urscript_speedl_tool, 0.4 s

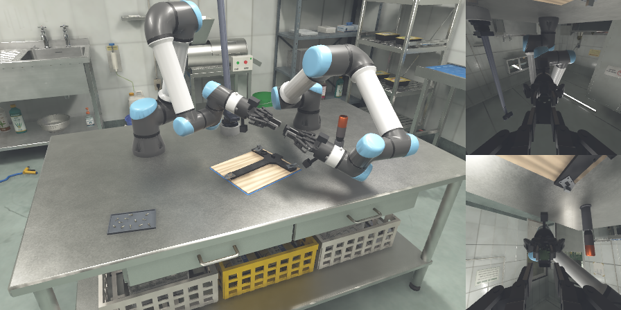R 151 479 1132, 85 34 -39, 42 0 91, 32. L 224 509 1101, -86 -34 39, -42 0 -91, 22. Camera 700, 0 48 88, 100 0 0

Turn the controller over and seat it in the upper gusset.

speedl(in_tool([0.000, 0.001, 0.009, -0.01, 0.00, 0.00]), a=5) # right
rq_move(160) # right
speedl(in_tool([0.000, 0.000, 0.000, 0.00, 0.00, 0.00]), a=5) # left
rq_move(255) # left
